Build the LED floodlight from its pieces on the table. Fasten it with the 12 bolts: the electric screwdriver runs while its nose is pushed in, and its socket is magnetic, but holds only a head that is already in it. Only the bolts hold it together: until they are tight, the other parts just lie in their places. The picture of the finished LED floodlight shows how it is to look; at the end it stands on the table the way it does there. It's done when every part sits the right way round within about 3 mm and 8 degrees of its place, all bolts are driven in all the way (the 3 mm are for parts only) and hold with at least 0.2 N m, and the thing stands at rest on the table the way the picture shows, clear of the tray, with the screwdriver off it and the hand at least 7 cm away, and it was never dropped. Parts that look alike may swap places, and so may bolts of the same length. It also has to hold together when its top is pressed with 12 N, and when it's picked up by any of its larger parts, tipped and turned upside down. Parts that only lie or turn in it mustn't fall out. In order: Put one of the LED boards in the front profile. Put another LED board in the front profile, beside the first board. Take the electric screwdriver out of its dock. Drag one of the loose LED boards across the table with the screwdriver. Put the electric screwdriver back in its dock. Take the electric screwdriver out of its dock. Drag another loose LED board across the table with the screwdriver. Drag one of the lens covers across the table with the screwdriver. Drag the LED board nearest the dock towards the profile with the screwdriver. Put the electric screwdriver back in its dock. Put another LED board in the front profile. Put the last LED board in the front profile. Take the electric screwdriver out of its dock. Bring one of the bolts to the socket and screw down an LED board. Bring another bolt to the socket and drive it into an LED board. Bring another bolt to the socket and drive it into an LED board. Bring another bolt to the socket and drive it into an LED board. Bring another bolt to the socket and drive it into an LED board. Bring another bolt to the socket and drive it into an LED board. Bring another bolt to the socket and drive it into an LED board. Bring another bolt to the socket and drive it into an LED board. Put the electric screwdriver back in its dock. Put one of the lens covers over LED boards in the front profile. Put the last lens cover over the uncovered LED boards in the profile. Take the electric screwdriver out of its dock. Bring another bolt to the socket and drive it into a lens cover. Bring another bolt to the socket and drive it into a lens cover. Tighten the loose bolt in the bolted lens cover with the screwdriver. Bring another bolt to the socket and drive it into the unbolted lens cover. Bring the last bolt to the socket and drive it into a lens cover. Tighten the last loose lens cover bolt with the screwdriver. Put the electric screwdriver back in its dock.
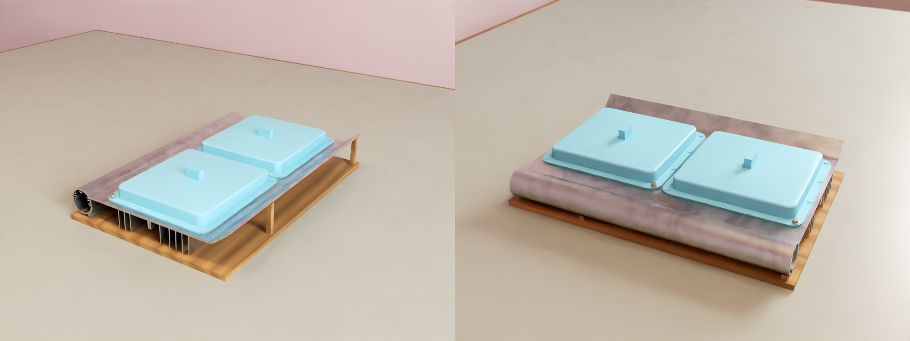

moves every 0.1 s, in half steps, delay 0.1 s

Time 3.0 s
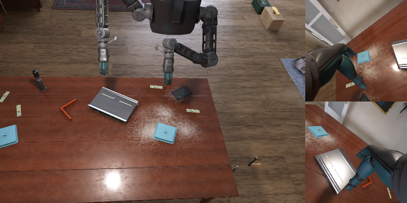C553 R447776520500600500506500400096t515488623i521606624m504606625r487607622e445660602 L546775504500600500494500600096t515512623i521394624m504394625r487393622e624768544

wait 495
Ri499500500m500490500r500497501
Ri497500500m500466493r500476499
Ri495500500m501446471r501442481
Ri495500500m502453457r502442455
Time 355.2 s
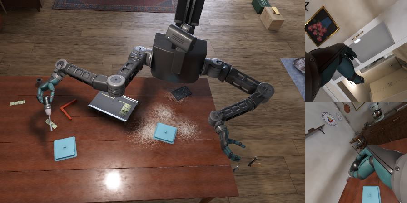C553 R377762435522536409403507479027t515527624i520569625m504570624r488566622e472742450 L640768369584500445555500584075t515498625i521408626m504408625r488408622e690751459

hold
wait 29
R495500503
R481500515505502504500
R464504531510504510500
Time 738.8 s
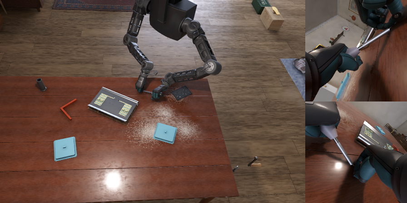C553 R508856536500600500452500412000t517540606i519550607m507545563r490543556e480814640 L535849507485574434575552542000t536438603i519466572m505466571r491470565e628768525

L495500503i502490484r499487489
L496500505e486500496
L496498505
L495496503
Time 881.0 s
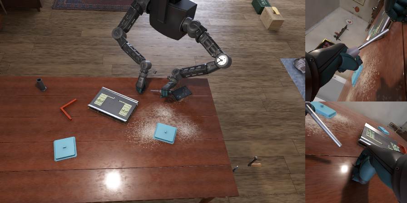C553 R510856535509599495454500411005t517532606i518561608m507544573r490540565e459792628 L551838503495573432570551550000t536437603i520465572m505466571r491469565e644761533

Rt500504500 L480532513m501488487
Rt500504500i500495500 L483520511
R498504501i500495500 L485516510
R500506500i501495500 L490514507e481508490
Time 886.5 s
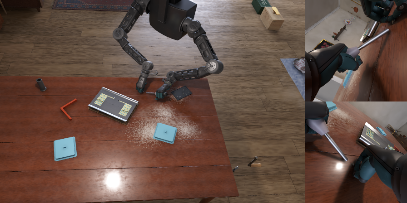C553 R509856535500600500454500411000t517540606i519551607m506545566r490542559e460792625 L544848507495573432570551550000t536437603i520465572m505466571r491469565e632769528

R495488503 L532472483
R499494498t501503499 L530472484
L518482490
Lm501488487
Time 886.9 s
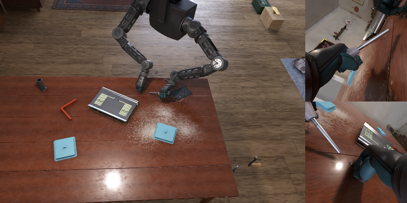C553 R509854536500600500454500411000t517540606i519551607m506545566r490542559e459791626 L550843503495573432570551550000t536437603i520465572m505466571r491469565e640764531

hold
hold
hold
hold
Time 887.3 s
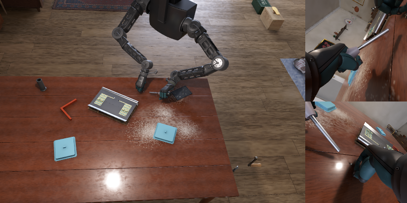C553 R509854536500600500454500411000t517540606i519551607m506545566r490542559e459791626 L550843503495573432570551550000t536437603i520465572m506466571r491469565e641763531

Lm500488487
R500496500
R499482498499498498500
R498474496495496491500m500500501e479488507
R494476497489488472500t500500499i500501499m500500502r500499502 Lm499488487
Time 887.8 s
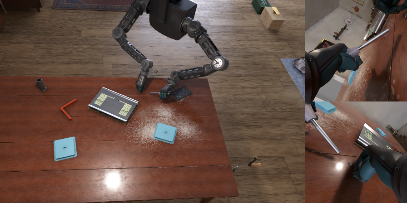C553 R509852536502600499455500411000t517540606i519551607m506545566r490542559e458791626 L551843503495573432570551550000t536437603i520465572m506466571r491469565e640763531

R492486498484482461500t500496500i499506500r500499505
R490502499486486469500t500494501i499508501m500498505r500498507
R496510497490492482500t500495501m500499505r500499505
R501508497m500500505
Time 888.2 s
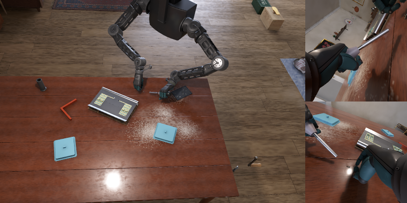C553 R508850535523597491464500407000t517536606i518558608m506543570r490540565e450791634 L550843504495573432570551550000t536437603i520465572m505466571r491469565e641763531

Ri500501500m500500502
Rm500500502
hold
hold
hold
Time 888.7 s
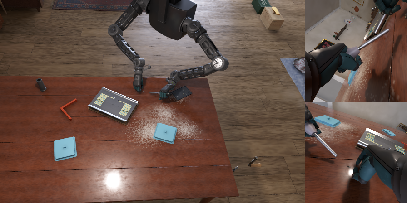C553 R508850535525596490465500406003t517534607i518560608m506543574r490540566e450792636 L550843503495573432570551550000t536437603i520465572m505466571r491469565e641763531

hold
hold
Lm500488487
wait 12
Lm501488487
hold
hold
hold
hold
Lm500488487
hold
hold
Lm499488487
hold
hold
Lr499488487
hold
R505502497
R519508494
R529514491
R525516491
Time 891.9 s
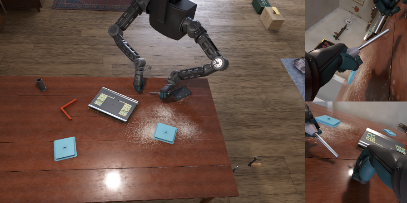C553 R510852534525596490465500406003t517534607i518560608m506543574r490540566e453793634 L550843503495573432570551550000t536437603i520465572m505466571r491469565e641763531

R513518495
R505520497
R502518499e505500497 Lm500488487
R500510500
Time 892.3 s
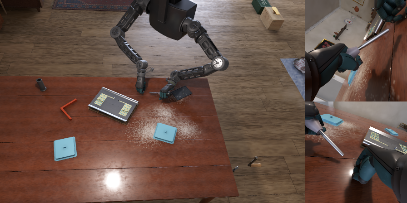C553 R513856533525596490465500406003t517534606i518560608m506543574r490540566e455794633 L550843503495573432570551550000t536437603i520465572m505466571r491469565e641763531

hold
hold
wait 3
Rt500503501i500497500
Rt500504500i500495500
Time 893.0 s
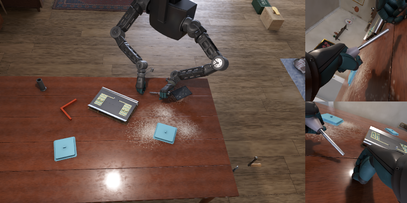C553 R513856533525596490465499406002t517535606i518559608m506543574r490540566e455794633 L550843503495573432570551550000t536437603i520465572m505466571r491469565e640763531

hold
Ri501495500
Rt500502500i501495500
Rt500497500i500499500
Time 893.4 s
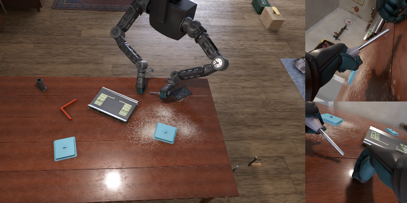C553 R513856533525596490465499406000t518538606i519553608m506543574r490540566e455794633 L550843503495573432570551550000t536437603i520465572m505466571r491469565e640763531

Rt500500499i500499499m500500498r500500499
Rm500500497r500500497 Lm501488487
Rt500502499i500498499m500500497 Lr499488486
R498500501t500502500m500500497r500500497
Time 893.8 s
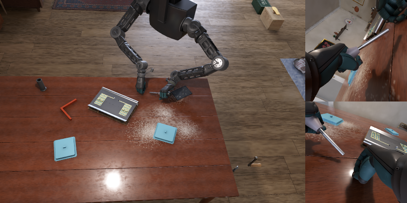C553 R513856533525596490465499406000t518537605i519553607m506543572r490540563e455794633 L550843503495573432570551550000t536437603i520465572m506466571r491469565e640763531

R498494501m500500497r500500497
R497486499m500500497 Lm500488487
R499480498i500498500m500500497r500501498
R499480498t500501500
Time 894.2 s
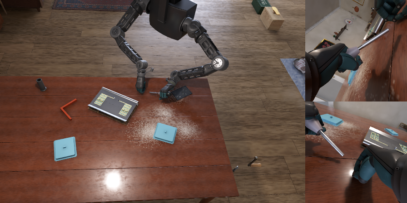C553 R513853533525596490465499406000t518538605i519552607m507543568r490541560e454793633 L550843503495573432570551550000t536437603i520465572m506466571r491469565e640763531

R500482500t500502499m500501498r500501499
R500488500t500503499i500498499r500501499 Lm499488487
hold
hold
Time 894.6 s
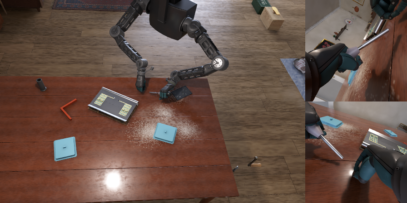C553 R513851533525596490465500406000t518539606i519552608m507544566r490542559e453792633 L550843503495573432570551550000t536437603i520465572m505466571r491469565e640763531

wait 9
Lm500488487
hold
hold
hold
R500494500500506500500
R500492500500512500500
R502506499500514500500i500497498
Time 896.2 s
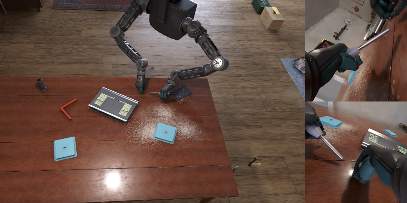C553 R513850533525596489462500408000t518539606i519552608m507544566r490542559e454793633 L550843503495573432570551550000t536437603i520465572m505466571r491469565e640763531

R500524500500516500500 L502496499
R501528502 L502482499
R503520501t500502499i500498499 L501464502
R502512499500500500500t500501500i500499500 L500446500
